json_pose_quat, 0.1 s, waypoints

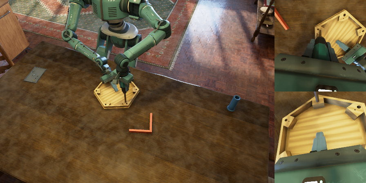R 455 220 23, 37 64 -67, 87 -50 0, 0. L 528 321 169, -2 2 -100, -27 -96 -1, 34. Base. Camera 1259 702 1111, -59 -24 -77, -38 92 0
{"right": {"position": [0.455, 0.220, 0.023], "rotation": [0.202, -0.791, -0.458, -0.353], "gripper": 0.000}, "left": {"position": [0.528, 0.321, 0.169], "rotation": [0.007, -0.990, 0.138, 0.009], "gripper": 0.034}, "base": [0.000, 0.000, 0.000]}

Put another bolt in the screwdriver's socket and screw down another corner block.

{"right": {"position": [0.455, 0.219, 0.018], "rotation": [0.200, -0.793, -0.457, -0.349]}, "left": {"position": [0.528, 0.325, 0.164], "rotation": [-0.001, -0.991, 0.133, 0.005], "gripper": 0.000}, "base": [0.000, 0.001, 0.000]}
